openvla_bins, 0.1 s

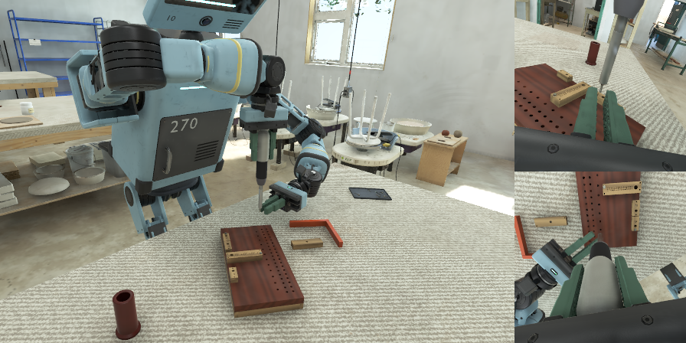R 13 -43 811, -3 93 37, -93 11 -35, 35. L 24 105 888, -70 32 -63, -71 -31 63, 9. Base. Camera 1303, 4 -93 -37

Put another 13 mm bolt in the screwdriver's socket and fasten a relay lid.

125 129 127 128 128 128 2 136 127 135 144 124 134 22 128 128 128
